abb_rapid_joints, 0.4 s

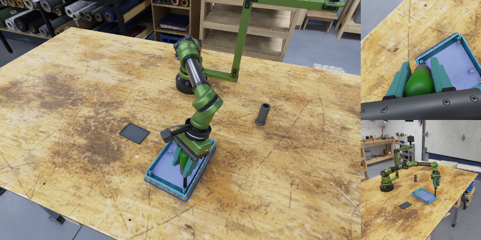R joints -11 59 35 37 -77 97 -147, 605 178 935, 30 -19 -94, -50 -86 1, 37. Camera 924 304 1481, -65 -26 -72, -36 93 -2
MoveAbsJ [-11.2,58.7,35.0,37.0,-77.2,96.6,-146.5], vmax, fine, tool0;
g_MoveTo 37.4;

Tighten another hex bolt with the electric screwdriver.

MoveAbsJ [-11.1,59.2,35.1,37.2,-77.1,95.7,-145.9], vmax, fine, tool0;
g_MoveTo 27.5;
